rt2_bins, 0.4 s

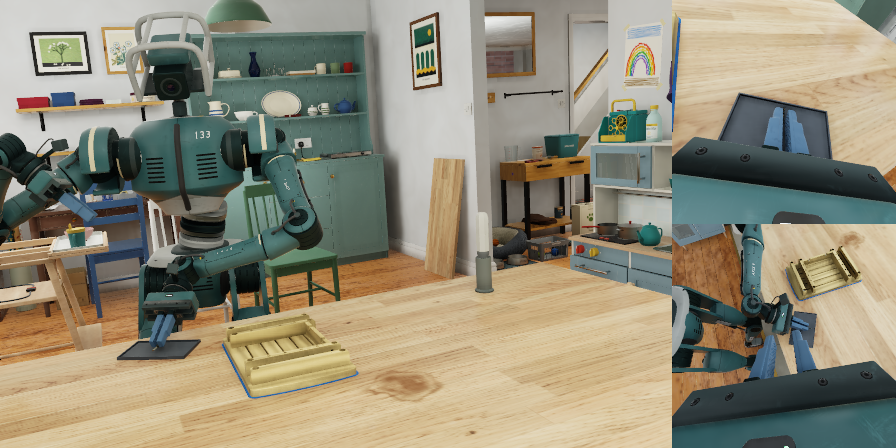R 376 -172 299, 0 70 -71, 99 8 8, 24. L 446 -48 27, 84 -22 -50, -26 -97 0, 6. Base. Camera 1702 215 447, -98 11 -16, 12 99 -8

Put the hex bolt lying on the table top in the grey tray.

0 128 128 128 128 128 128 200 132 127 124 128 128 128 255 128 128 128
